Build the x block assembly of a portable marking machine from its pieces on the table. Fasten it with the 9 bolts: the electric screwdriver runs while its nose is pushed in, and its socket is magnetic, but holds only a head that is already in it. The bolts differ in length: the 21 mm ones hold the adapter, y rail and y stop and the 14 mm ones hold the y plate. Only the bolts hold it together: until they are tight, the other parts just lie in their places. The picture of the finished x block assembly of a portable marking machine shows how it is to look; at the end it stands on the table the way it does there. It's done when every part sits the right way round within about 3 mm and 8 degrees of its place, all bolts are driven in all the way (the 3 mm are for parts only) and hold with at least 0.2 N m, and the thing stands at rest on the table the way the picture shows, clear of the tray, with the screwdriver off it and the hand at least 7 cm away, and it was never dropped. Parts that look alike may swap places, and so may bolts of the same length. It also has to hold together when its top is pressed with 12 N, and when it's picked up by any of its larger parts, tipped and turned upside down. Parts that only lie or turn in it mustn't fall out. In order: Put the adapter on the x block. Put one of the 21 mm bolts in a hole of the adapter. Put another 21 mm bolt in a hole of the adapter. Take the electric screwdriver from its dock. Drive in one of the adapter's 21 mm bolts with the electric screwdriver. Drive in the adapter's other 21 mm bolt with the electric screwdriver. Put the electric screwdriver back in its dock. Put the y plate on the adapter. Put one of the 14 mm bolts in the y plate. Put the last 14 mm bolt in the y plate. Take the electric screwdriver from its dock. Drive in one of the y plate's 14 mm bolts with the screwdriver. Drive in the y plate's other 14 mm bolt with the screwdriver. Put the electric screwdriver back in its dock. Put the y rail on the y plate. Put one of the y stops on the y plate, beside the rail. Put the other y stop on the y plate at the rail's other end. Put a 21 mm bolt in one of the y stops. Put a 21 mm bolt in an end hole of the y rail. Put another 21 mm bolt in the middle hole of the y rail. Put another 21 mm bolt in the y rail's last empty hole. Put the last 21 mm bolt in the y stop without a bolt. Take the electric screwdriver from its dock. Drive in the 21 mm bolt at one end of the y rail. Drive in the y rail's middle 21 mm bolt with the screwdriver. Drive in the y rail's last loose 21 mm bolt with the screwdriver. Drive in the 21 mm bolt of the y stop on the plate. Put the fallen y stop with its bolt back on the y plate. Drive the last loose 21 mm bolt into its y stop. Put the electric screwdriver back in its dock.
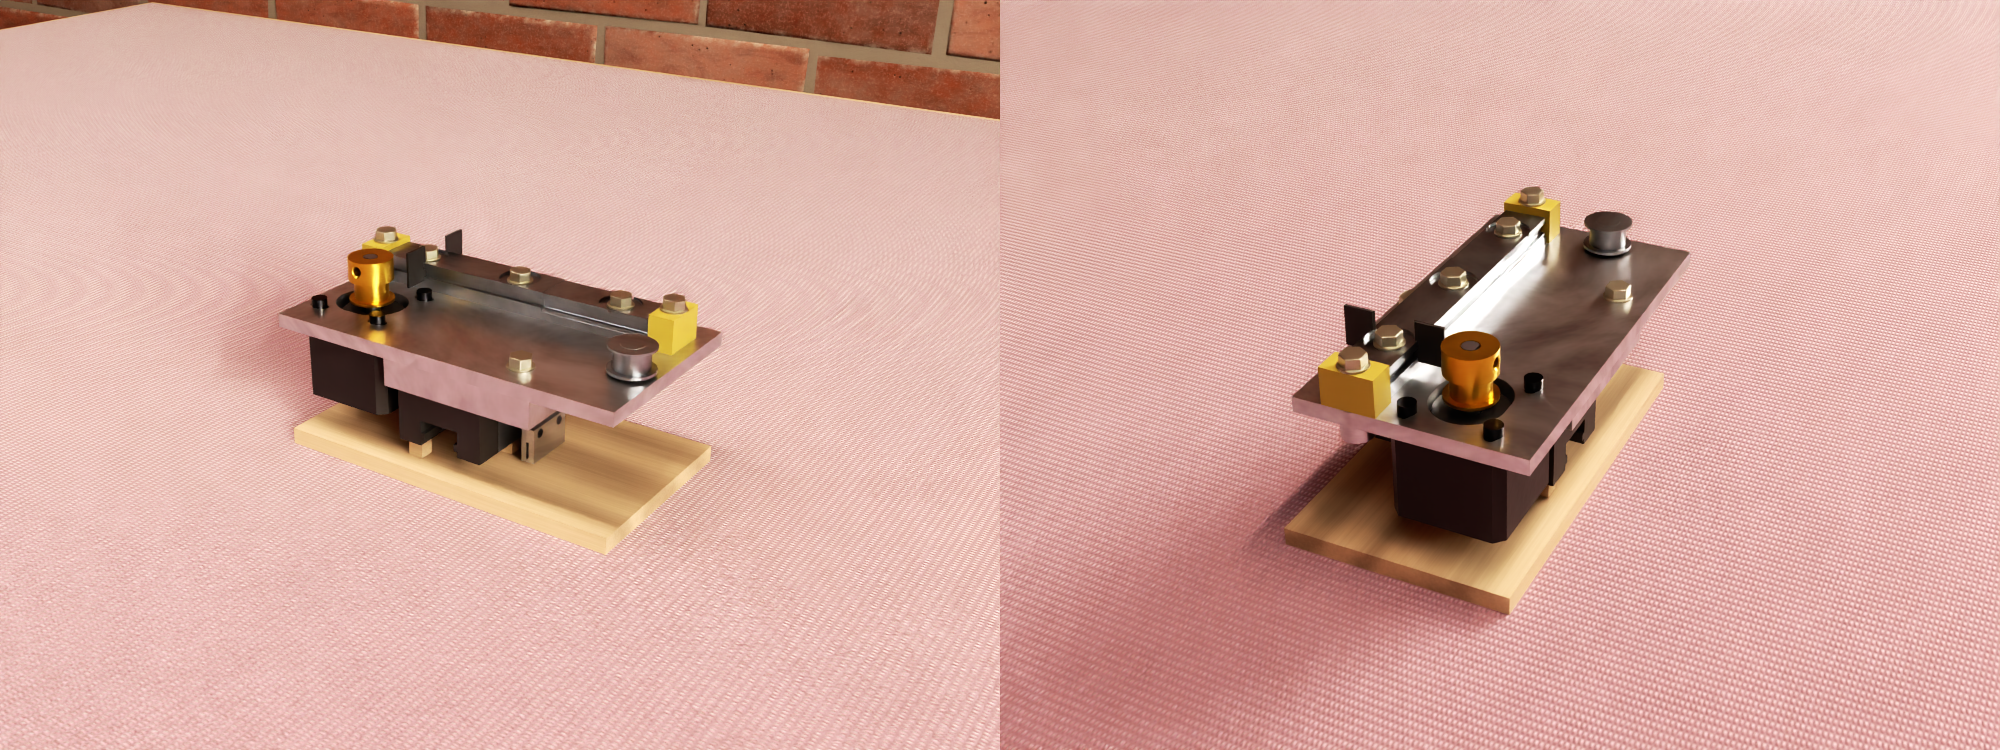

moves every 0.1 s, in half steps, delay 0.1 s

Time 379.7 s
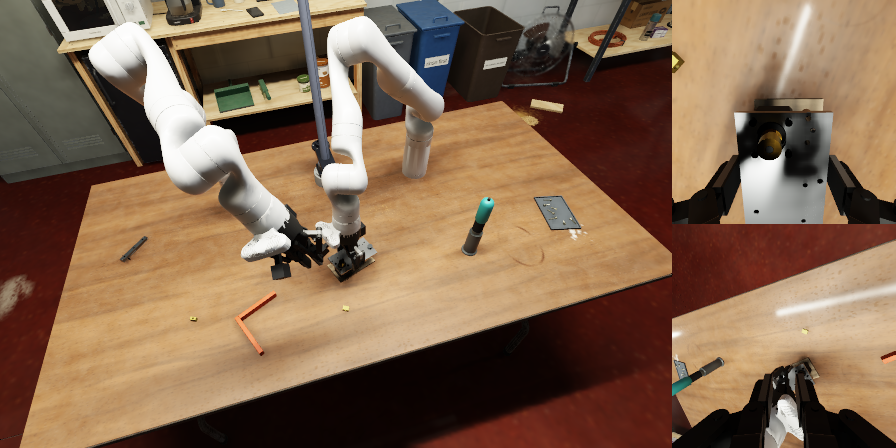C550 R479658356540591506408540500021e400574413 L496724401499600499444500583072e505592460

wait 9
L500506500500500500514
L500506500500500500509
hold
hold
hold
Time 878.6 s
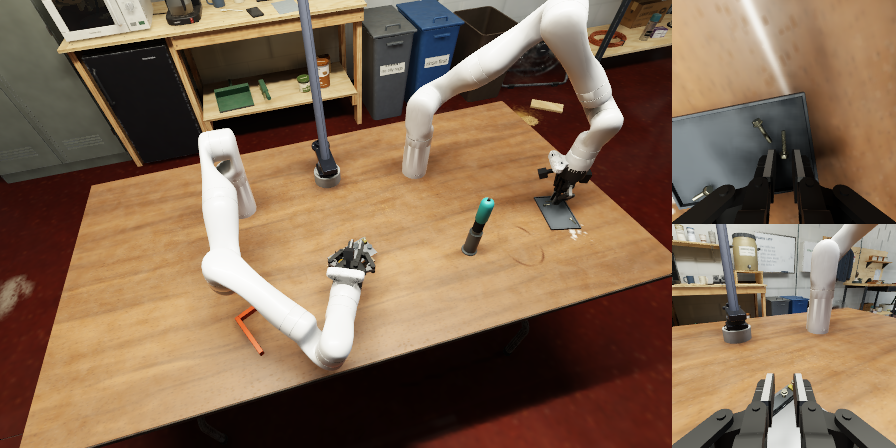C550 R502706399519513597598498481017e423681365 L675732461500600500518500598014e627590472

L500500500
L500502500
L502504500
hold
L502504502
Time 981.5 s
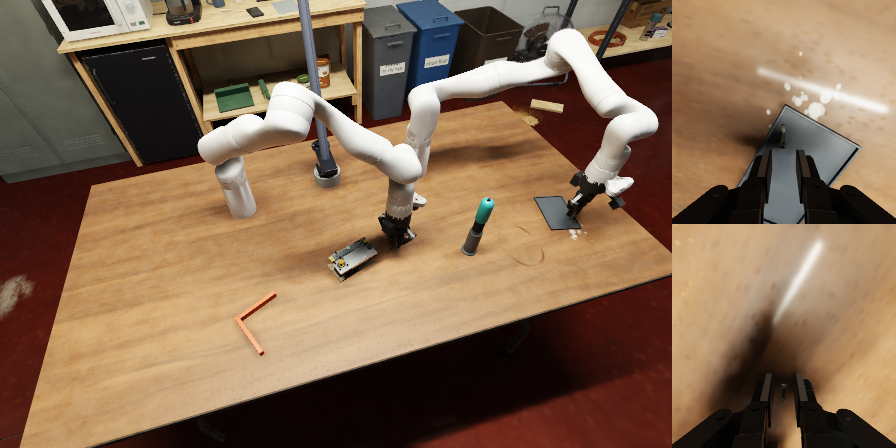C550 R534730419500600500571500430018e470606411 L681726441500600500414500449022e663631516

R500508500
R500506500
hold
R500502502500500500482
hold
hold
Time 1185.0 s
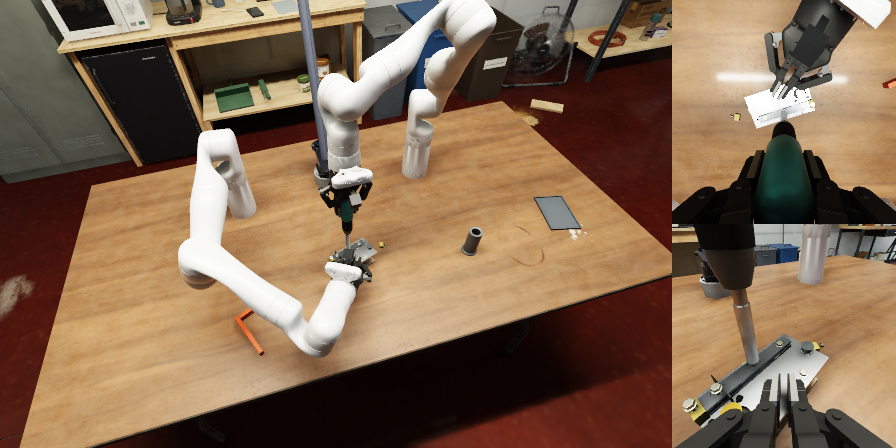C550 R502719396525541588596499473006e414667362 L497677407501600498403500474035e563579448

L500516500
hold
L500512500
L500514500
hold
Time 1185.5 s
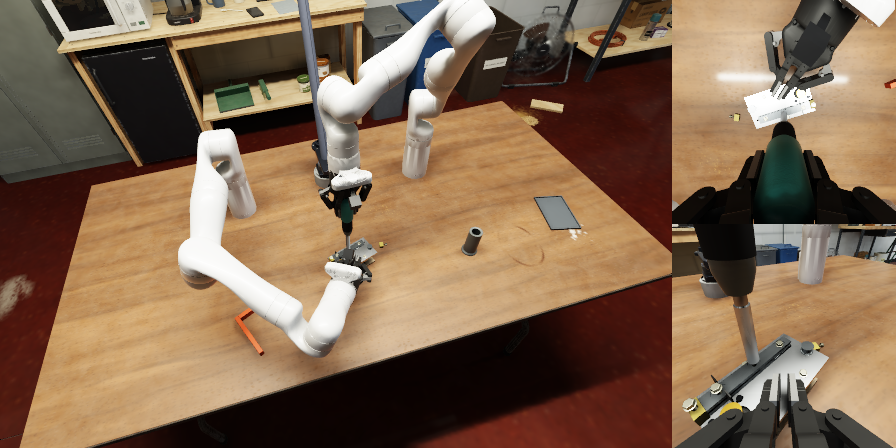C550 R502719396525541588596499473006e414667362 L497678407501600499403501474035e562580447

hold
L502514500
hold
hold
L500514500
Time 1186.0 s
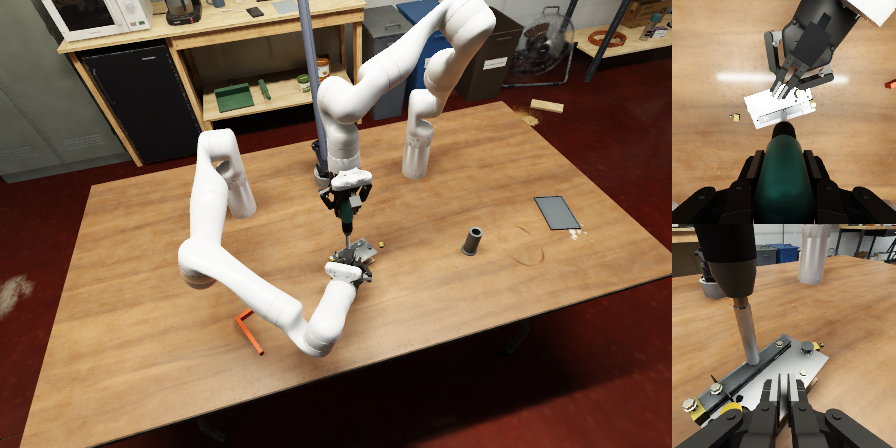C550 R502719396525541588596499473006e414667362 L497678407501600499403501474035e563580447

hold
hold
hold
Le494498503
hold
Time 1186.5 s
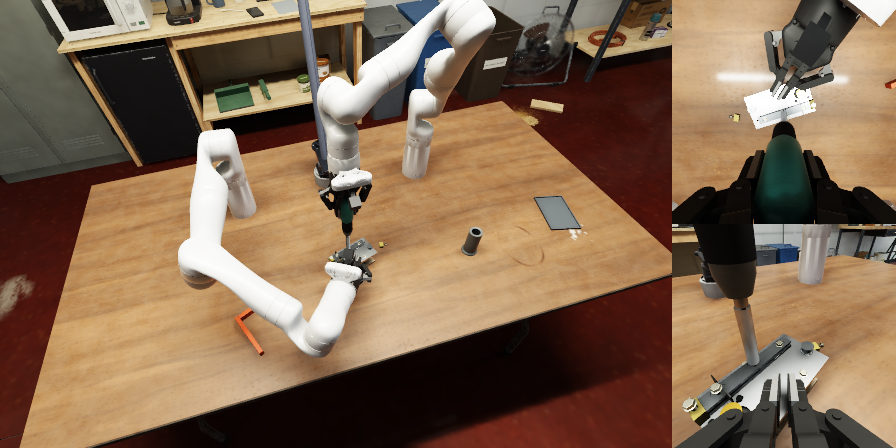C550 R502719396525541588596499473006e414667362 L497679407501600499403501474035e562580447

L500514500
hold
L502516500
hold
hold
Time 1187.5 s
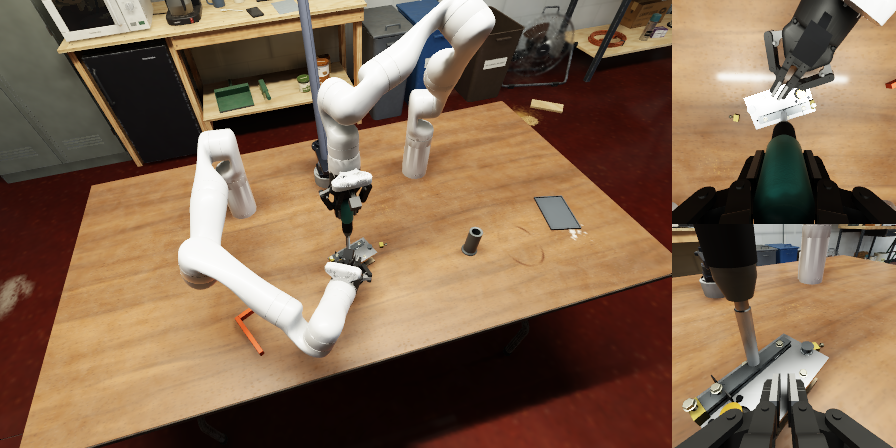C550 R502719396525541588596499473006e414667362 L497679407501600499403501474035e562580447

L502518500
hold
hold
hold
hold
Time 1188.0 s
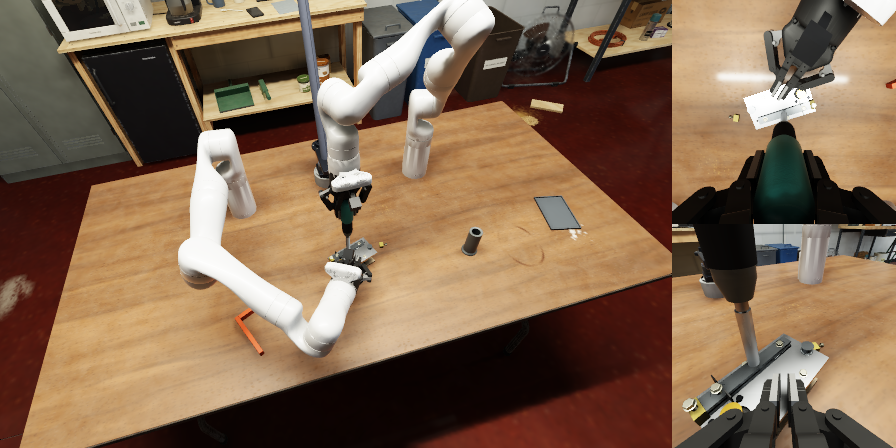C550 R502719396525541588596499473006e414667362 L497679407501600499403501474035e562580447

hold
hold
hold
hold
hold
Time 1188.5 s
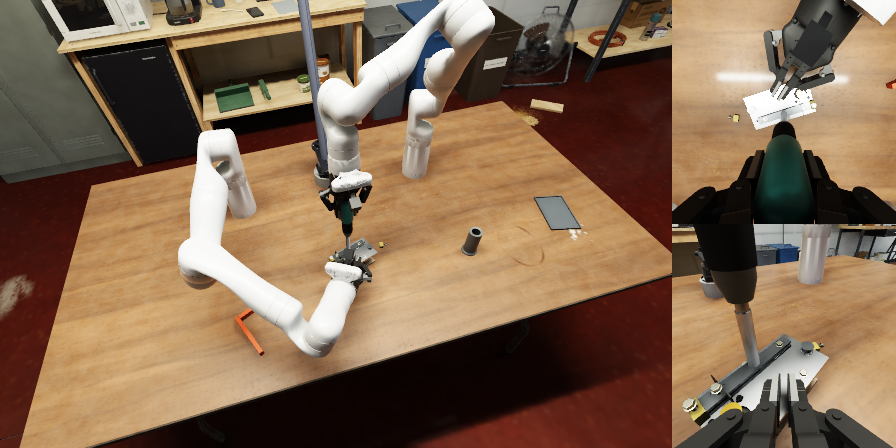C550 R502719396525541588596499473006e414667362 L497679407501600499403501474035e562580447

hold
L500516500
hold
hold
L502516500
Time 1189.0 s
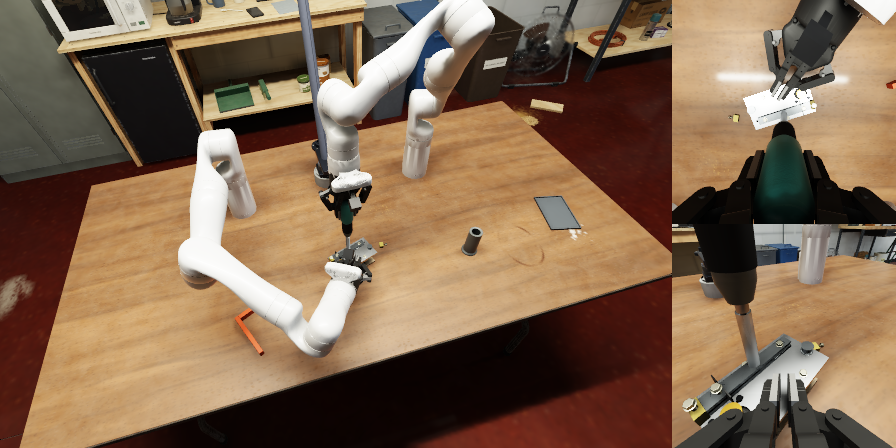C550 R502719396525541588596499473006e414667362 L497680407501600499403501474035e562580447

hold
L502516500
hold
hold
L502518500
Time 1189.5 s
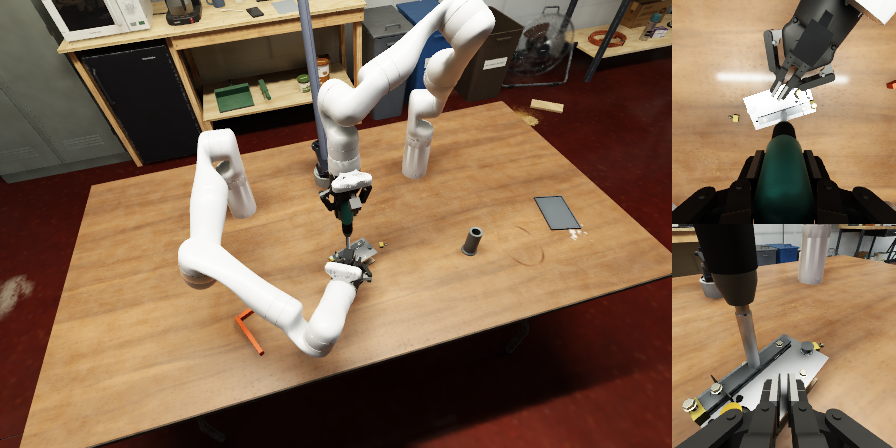C550 R502719396525541588596499473006e414667362 L497680407501600499404501474035e562580447

hold
hold
L502516500
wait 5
Le482490515
Le482490515
Le482490515
Le482490515
Le482490515
Le482490515
Le482490515
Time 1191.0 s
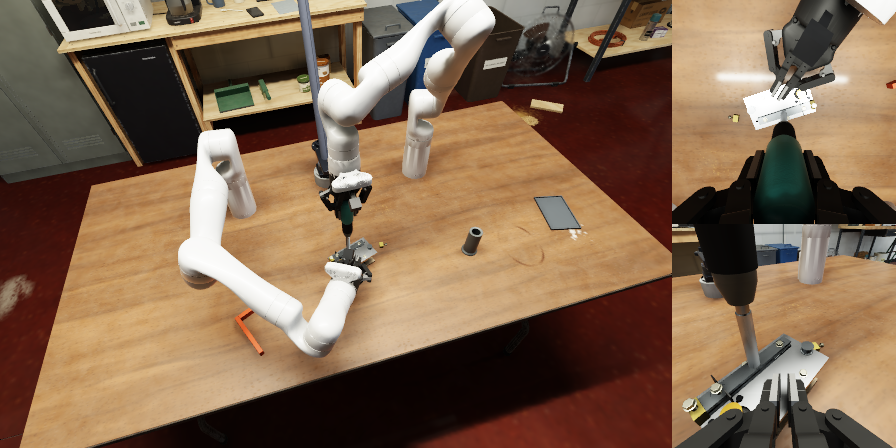C550 R502719396525541588596499473006e414667362 L497680407501600499403500474035e562580447

Le482490515
Le482490515
Le482490515
L500514500e482490515
L500510500
L498504500
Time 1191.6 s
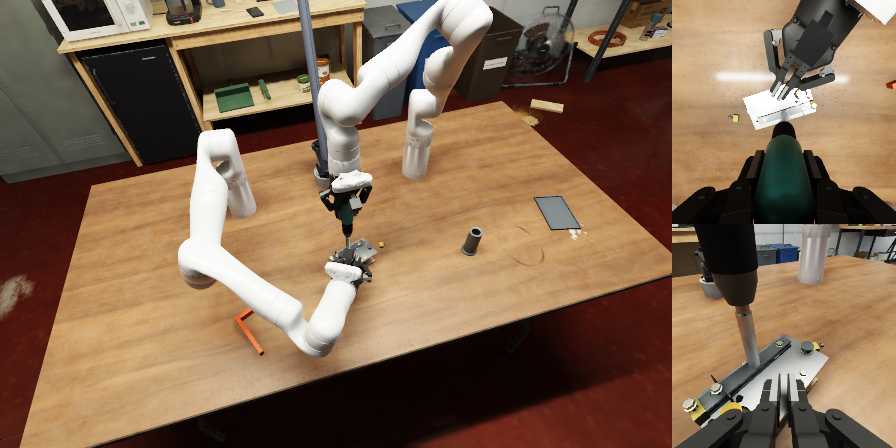C550 R502719396525541588596499473006e414667362 L497680407501600499403501474035e561579448

L498494500
L496482499
L494474499
L486464492
L481468487
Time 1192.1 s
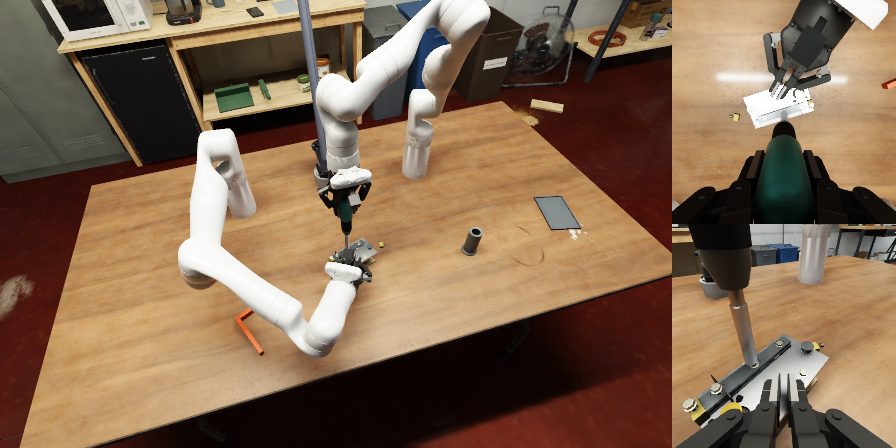C550 R502719396525541588596499473006e414667362 L496676406500600498403500474035e560578450

L478482482
L474492480
L474498482
L479502485
L484504493
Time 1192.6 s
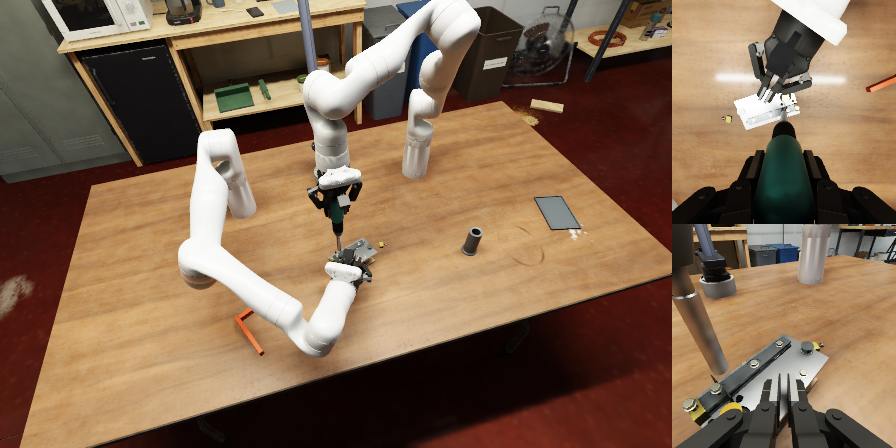C550 R502719396525541588596499473006e414667362 L490673402501600498403500474035e555580447

L491502496
hold
hold
L500500500
hold
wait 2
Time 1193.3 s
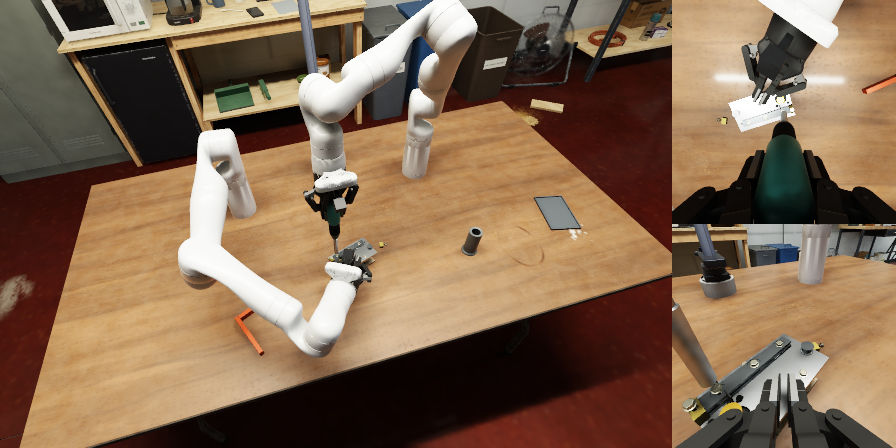C550 R502719396525541588596499473006e414667362 L489674401501600498403500474035e553582445

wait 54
L500500500
L500504502
L500510502
L500512500
L500510500
L500506500
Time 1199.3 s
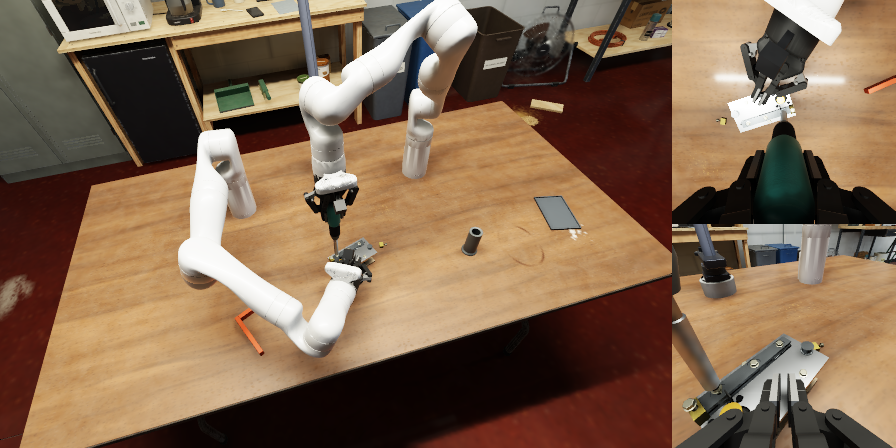C550 R502719396525541588596499473006e414667362 L489676401501600498403500474035e553582445

L502502500
L502504500
hold
hold
hold
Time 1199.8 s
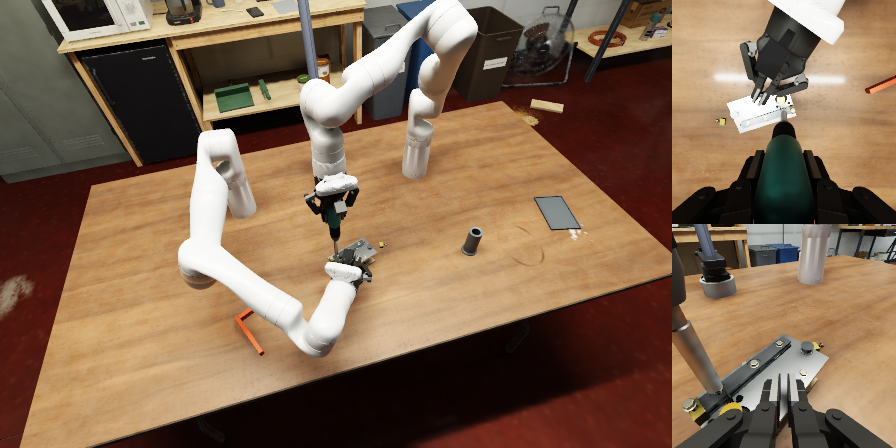C550 R502719396525541588596499473006e414667362 L489676401501600499403500474035e554582445

hold
hold
hold
hold
hold
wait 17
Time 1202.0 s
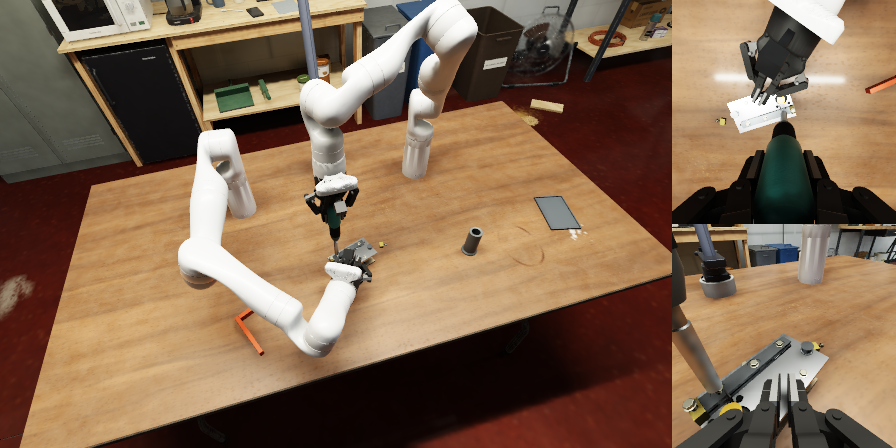C550 R502719396525541588596499473006e414667362 L489676401501600499403500474035e554582445

hold
hold
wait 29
L502506500
L502510500
L502512500
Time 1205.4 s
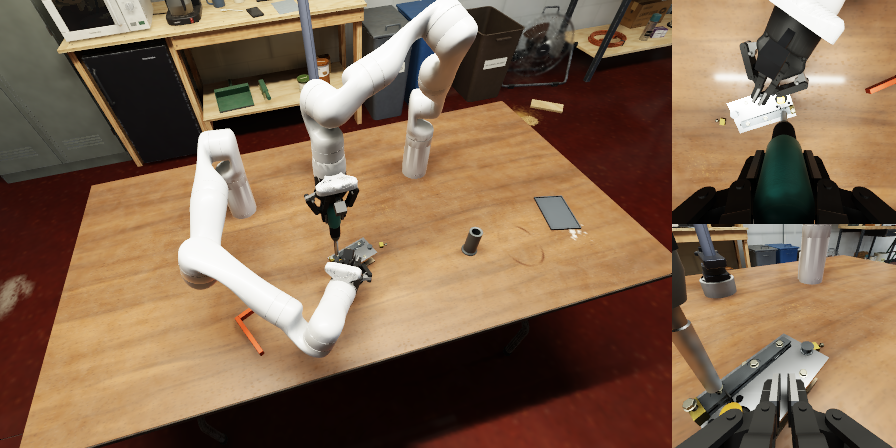C550 R502719396525541588596499473006e414667362 L489677401500600498403500474035e554582445

L500512500
L502514500500500498500
hold
L504514497
hold
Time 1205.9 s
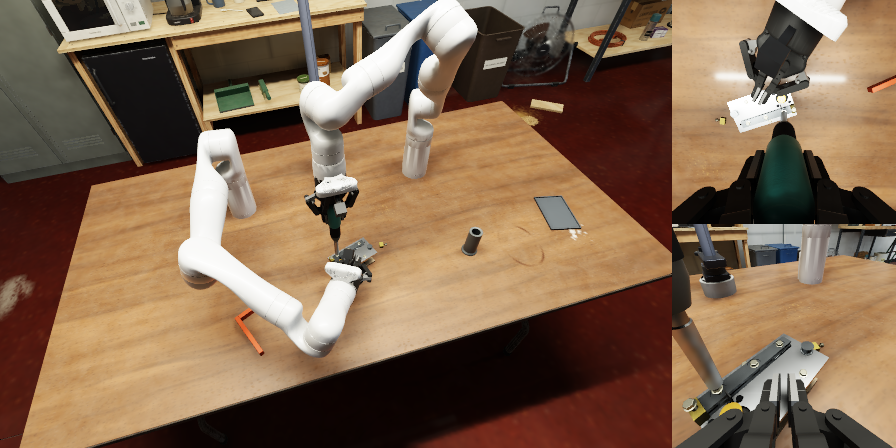C550 R502719396525541588596499473006e414667362 L489677401501600499403501474035e553583444

L500514500
L500512500
L502514500
hold
hold
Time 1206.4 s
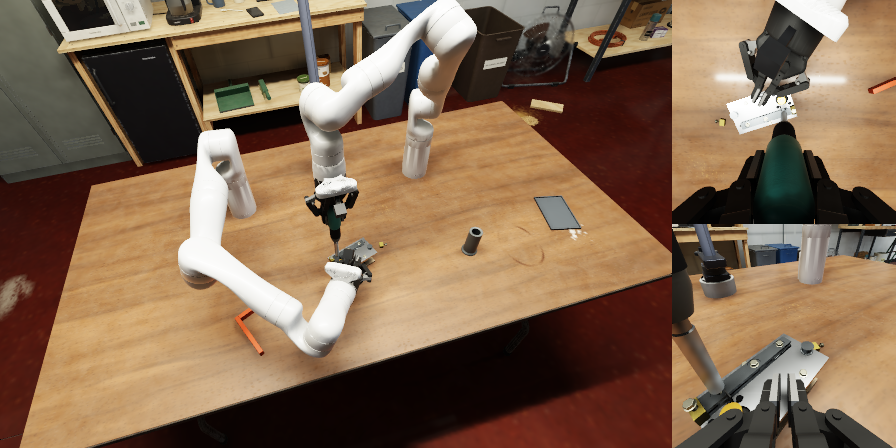C550 R502719396525541588596499473006e414667362 L489678401501600499403501474035e553583444

hold
hold
hold
Le494498503
L500512500
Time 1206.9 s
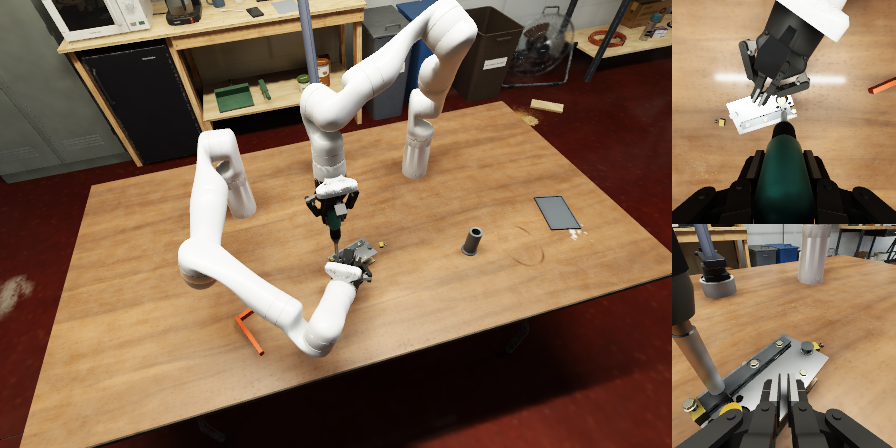C550 R502719396525541588596499473006e414667362 L489678401501600499403501474035e553583444

L500512500
L500514500
hold
L502516500
hold
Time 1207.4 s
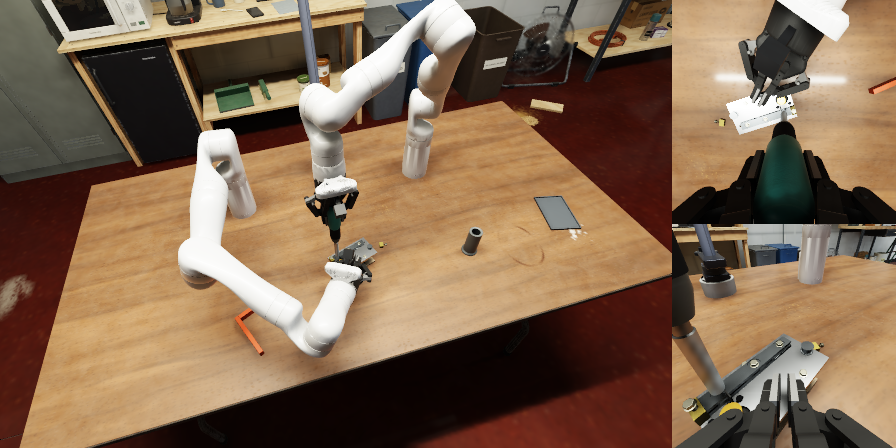C550 R502719396525541588596499473006e414667362 L489679401501600499403501474035e553582445

L502516500
hold
L502516500
hold
L502518500
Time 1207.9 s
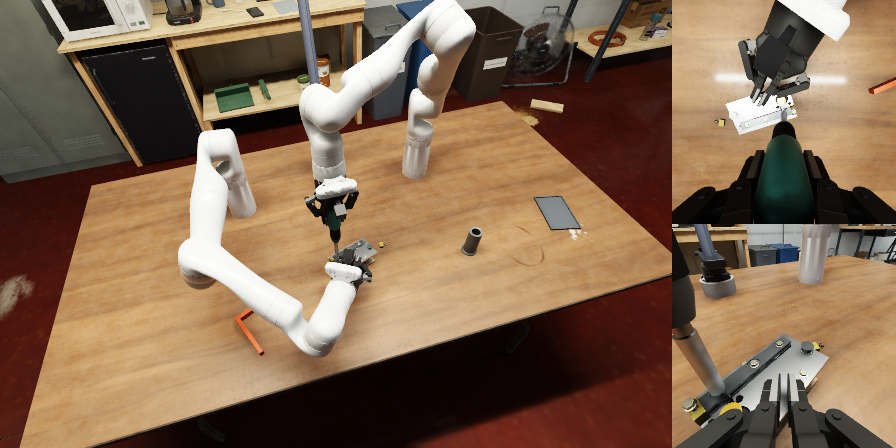C550 R502719396525541588596499473006e414667362 L489679401501600499403501474035e553582445

hold
L502516500
hold
hold
hold
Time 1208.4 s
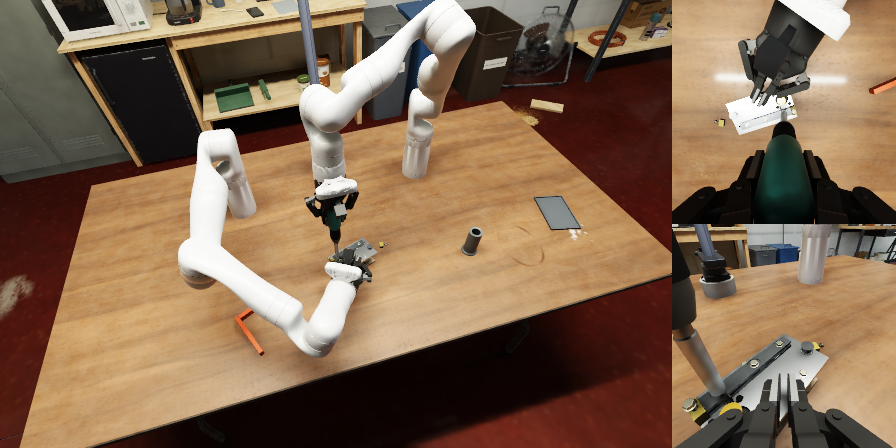C550 R502719396525541588596499473006e414667362 L489679401501600499403501474035e553582445

L502516500
hold
hold
L502516500
hold
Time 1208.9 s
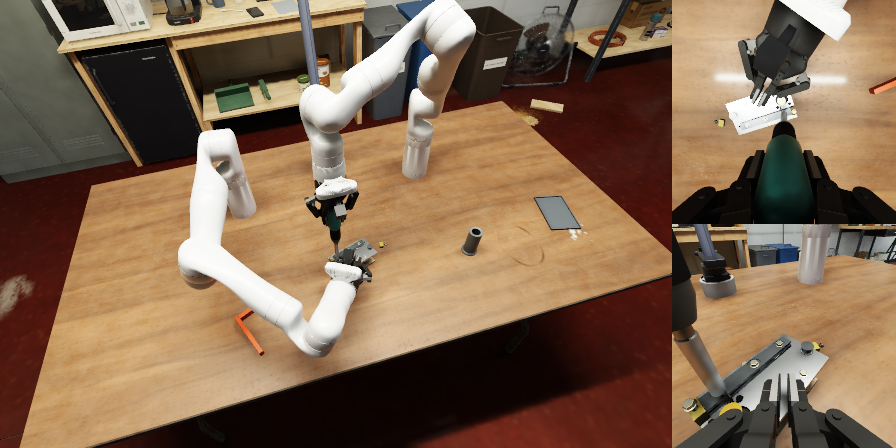C550 R502719396525541588596499473006e414667362 L489679401501600499403501474035e553582445

hold
hold
hold
L502516500
hold
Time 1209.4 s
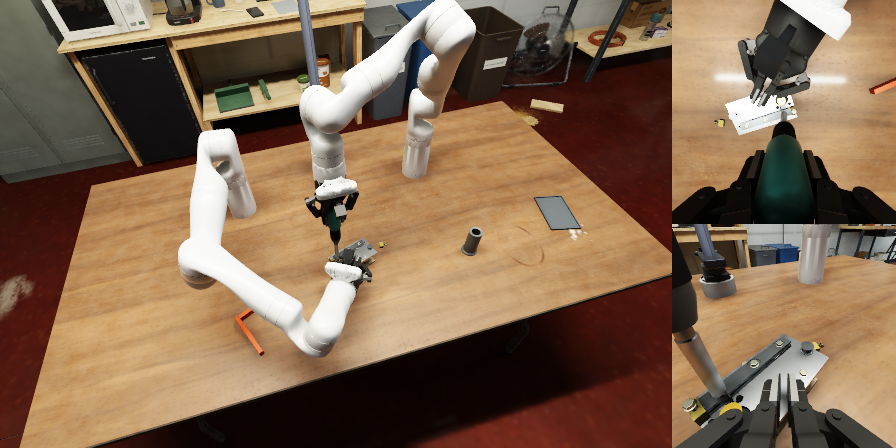C550 R502719396525541588596499473006e414667362 L489679401501600499403501474035e553582444

L502516500
hold
L502516500
hold
L502518500
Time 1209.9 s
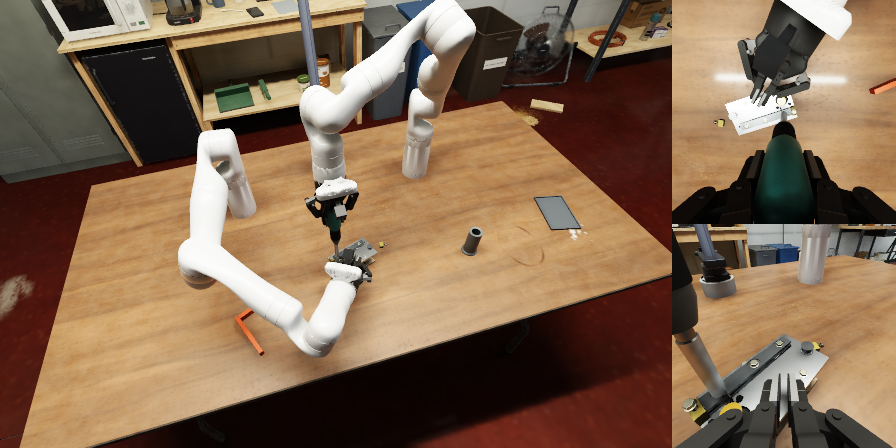C550 R502719396525541588596499473006e414667362 L489680401501600499403501474035e553582444

hold
hold
hold
L502516500
hold
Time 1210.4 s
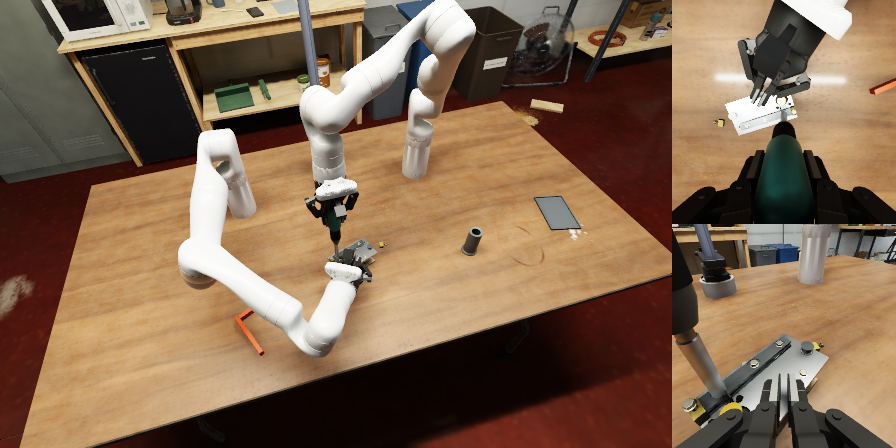C550 R502719396525541588596499473006e414667362 L489680401501600499403501474035e553582444

hold
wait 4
Le493496505
hold
hold
hold
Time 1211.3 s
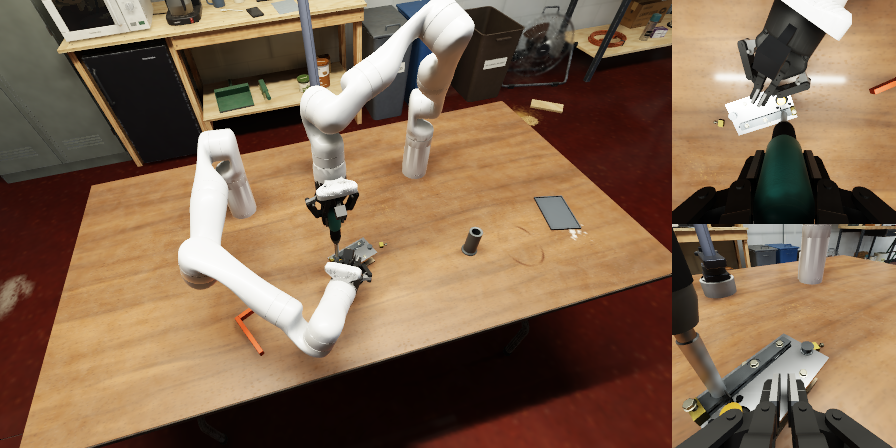C550 R502719396525541588596499473006e414667362 L489680401501600499403501474035e552582445

hold
hold
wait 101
L502512500
L500508500
L500500500
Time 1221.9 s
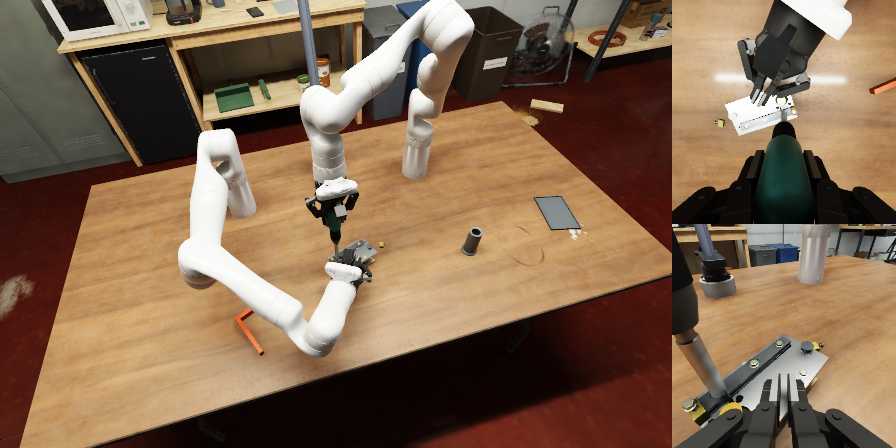C550 R502719396525541588596499473006e414667362 L489680401501600498403501474035e552582446

L502488500
L500478498
L495468497
L489462494
L484474493
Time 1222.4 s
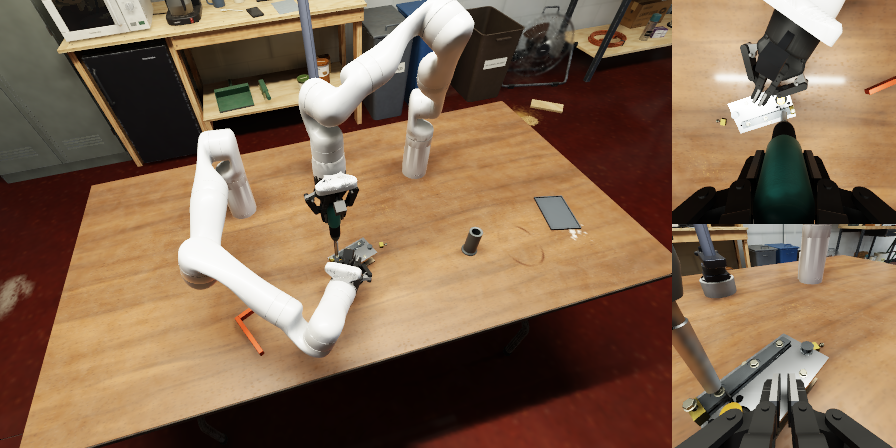C550 R502719396525541588596499473006e414667362 L488675401501600498403500474035e552581446

L484486491
L486492490
L489498494
L493500495
L498502498
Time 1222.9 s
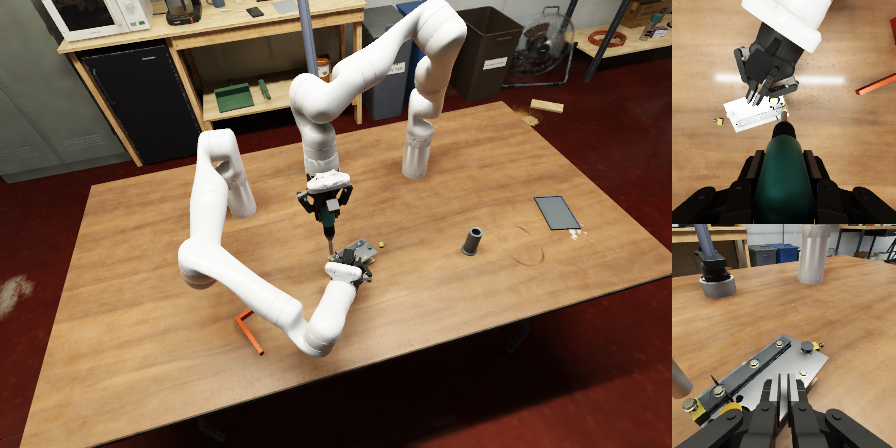C550 R502719396525541588596499473006e414667362 L485672399501600499403501474035e548583445

hold
hold
L500496500
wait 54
L500500500
L500502498
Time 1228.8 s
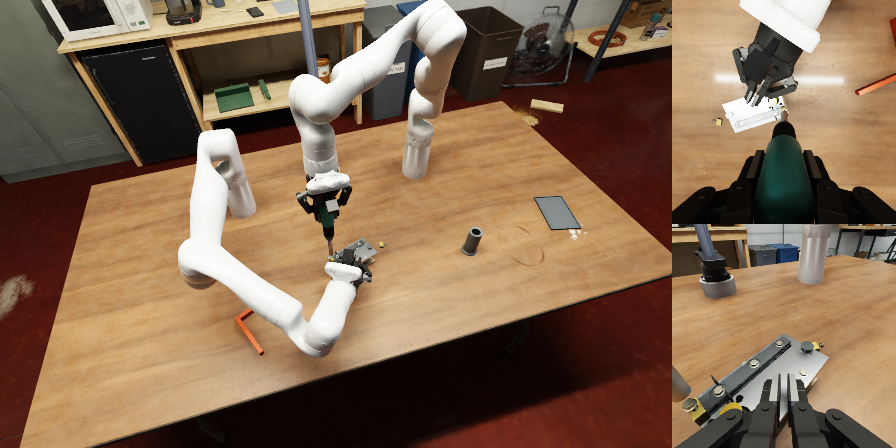C550 R502719396525541588596499473006e414667362 L485672399501600498403501474035e548583445

L500508498
L502512498
L500512500
L500508500
L498504500
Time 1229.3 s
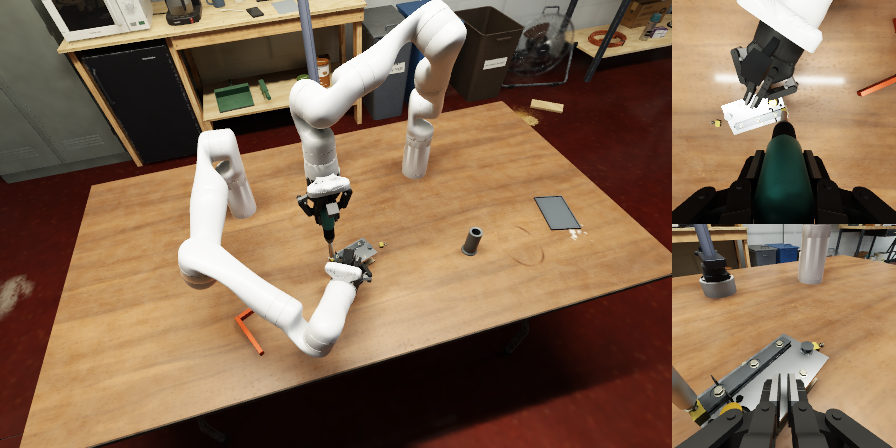C550 R502719396525541588596499473006e414667362 L485675398501600498403501474035e548583444

L500502500
hold
L502502500
hold
hold
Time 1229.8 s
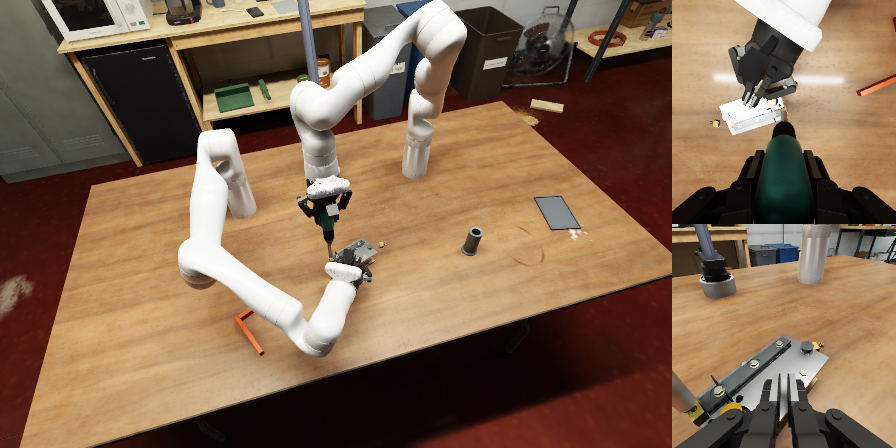C550 R502719396525541588596499473006e414667362 L485676398501600498403500474035e548583444

hold
hold
hold
hold
hold
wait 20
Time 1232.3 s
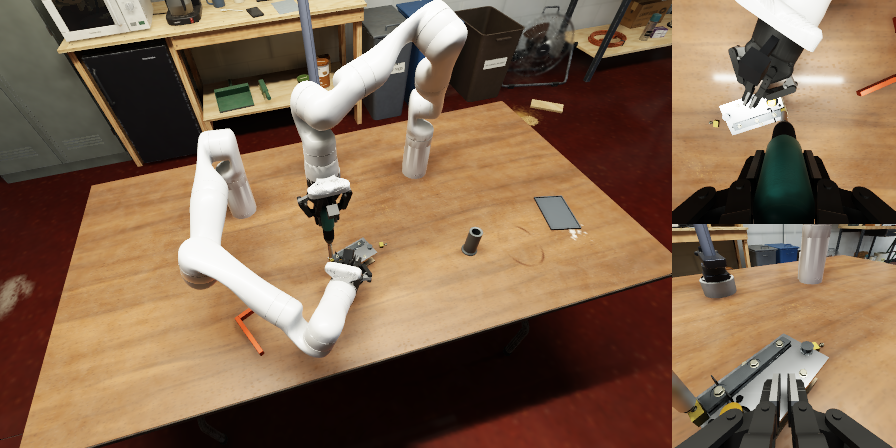C550 R502719396525541588596499473006e414667362 L485676398500600498403500474035e549583444

hold
hold
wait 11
L500498500
L500496500
L500494500
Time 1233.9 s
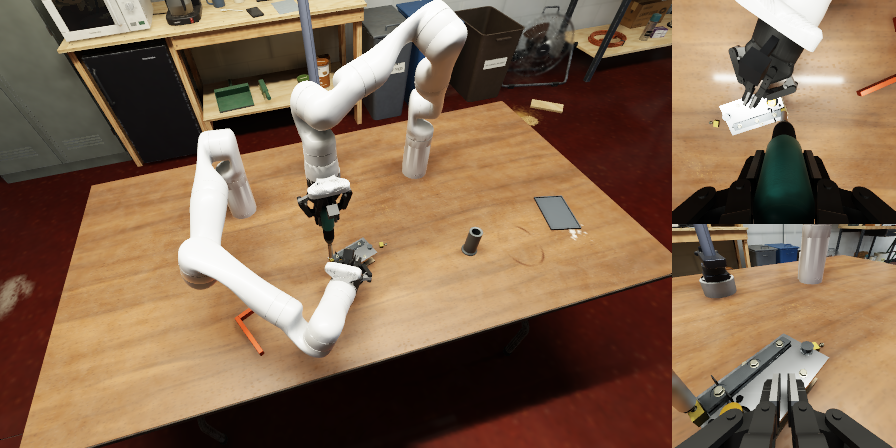C550 R502719396525541588596499473006e414667362 L485676398501600499403500474035e548583444

L500494502
L500496500
L500500500
L500502498
hold
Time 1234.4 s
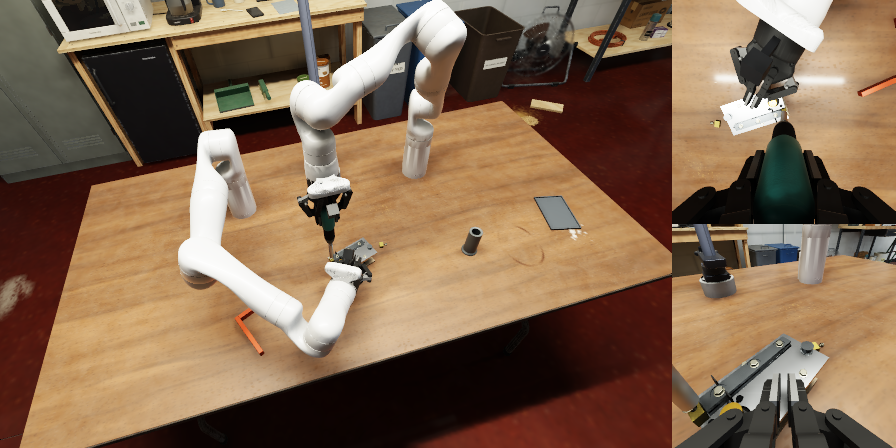C550 R502719396525541588596499473006e414667362 L485675398501600498403501474035e548583444

hold
hold
hold
hold
hold
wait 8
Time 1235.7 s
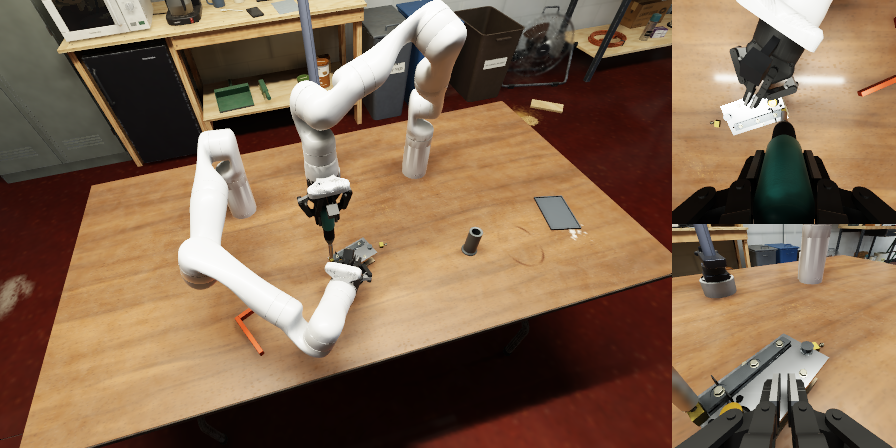C550 R502719396525541588596499473006e414667362 L485675398501600498403501474035e548583444

hold
hold
hold
hold
hold
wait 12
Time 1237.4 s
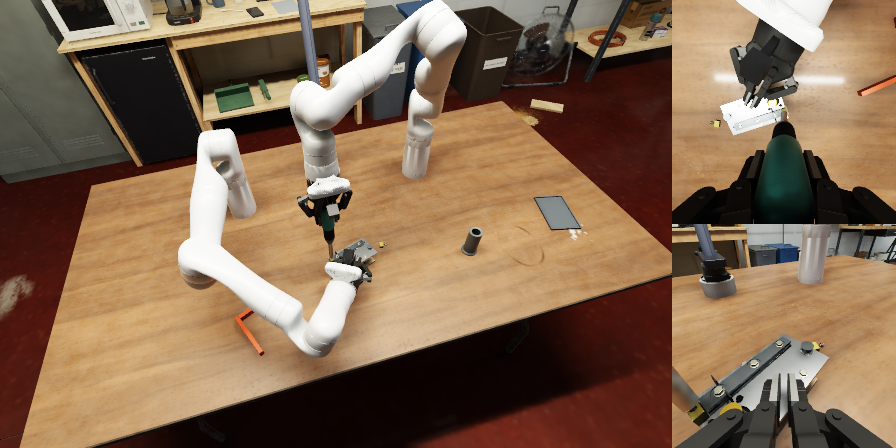C550 R502719396525541588596499473006e414667362 L485675398501600499403501474035e548584444

hold
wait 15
L500498500
L500494500
hold
hold
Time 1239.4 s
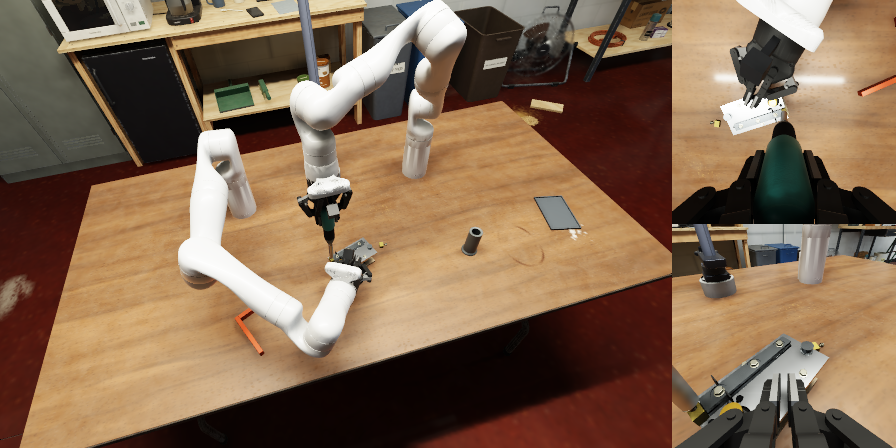C550 R502719396525541588596499473006e414667362 L485675398501600499403501474035e548583444

L498498500
L500502500
L500502500
hold
hold
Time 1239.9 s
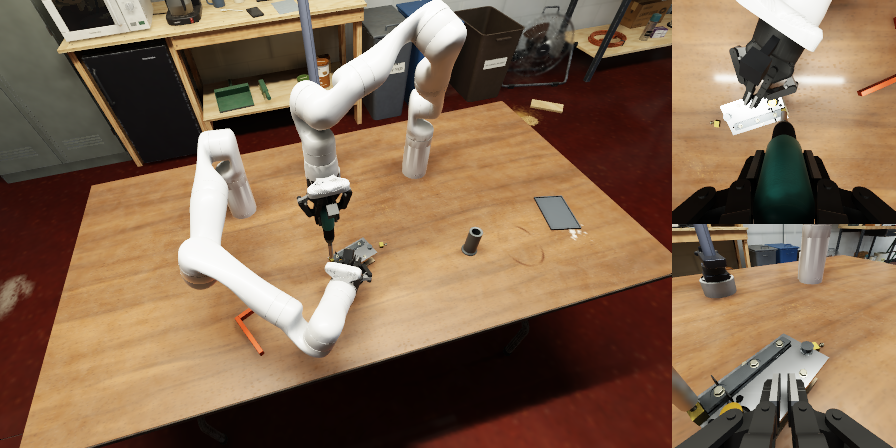C550 R502719396525541588596499473006e414667362 L485676398501600498403501474035e548583444

hold
hold
hold
hold
hold
hold
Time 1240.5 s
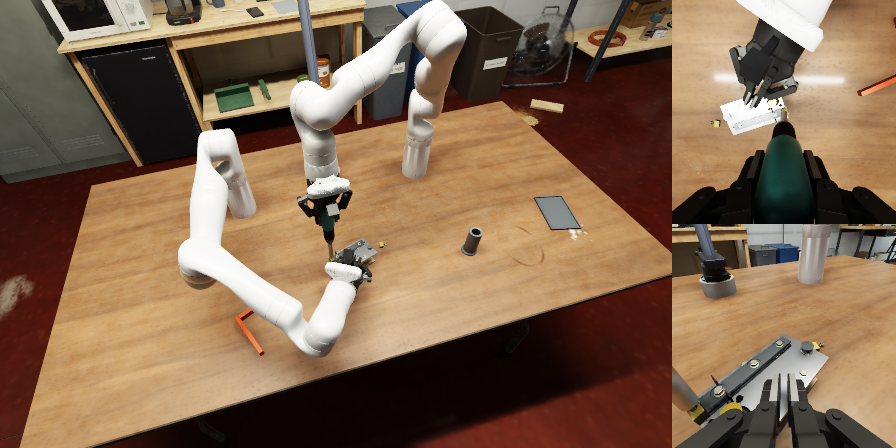C550 R502719396525541588596499473006e414667362 L485676398501600498403501474035e548583444

hold
hold
hold
hold
hold
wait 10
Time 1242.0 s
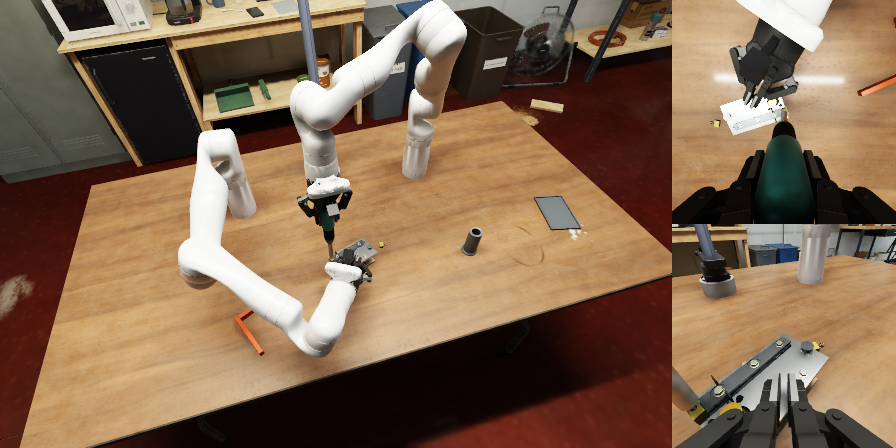C550 R502719396525541588596499473006e414667362 L485676398501600499403501474035e548583444

hold
hold
hold
hold
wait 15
L500502500
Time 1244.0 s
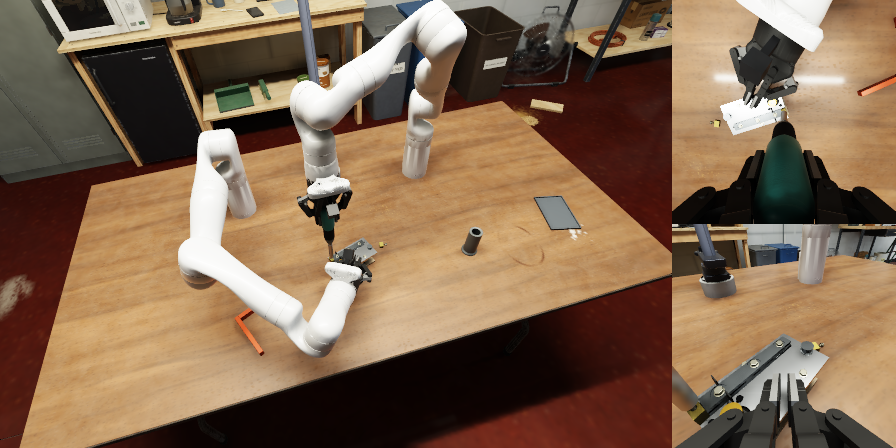C550 R502719396525541588596499473006e414667362 L485676398501600499403501474035e548583444

L500508500
L500512500
L500514500
L502512500
L502512500
